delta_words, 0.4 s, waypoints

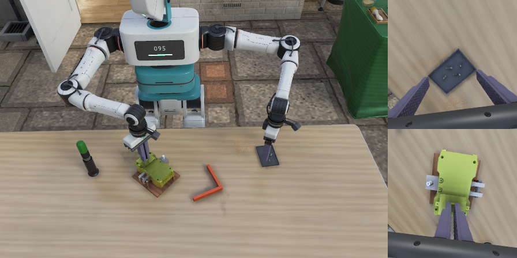R -232 1068 800, -1 100 1, -66 0 -75, 7. L 304 1115 874, 0 100 0, -45 0 -90, 110. Base. Camera 1173, -2 75 67, 100 3 0

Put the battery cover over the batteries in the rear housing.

R down 2 away 1 close 2 L right 0 tipaway 0 B500500500
